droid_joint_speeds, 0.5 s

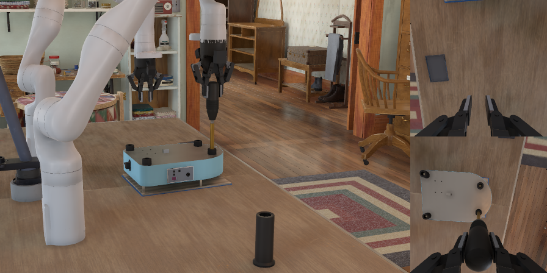R joints 22 38 -21 59 12 85 58, 534 -31 284, 0 1 -100, 99 14 0, 37. L joints -46 24 -47 106 21 59 80, 437 405 201, 0 0 -100, -100 -1 0, 24. Camera -65 -1671 565, 32 92 -24, 94 -33 1

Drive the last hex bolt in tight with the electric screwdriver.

[-0.01, 0.00, 0.00, 0.05, 0.00, -0.04, 0.00, 0.68, 0.00, 0.00, 0.00, 0.00, 0.00, 0.00, 0.00, 0.72]
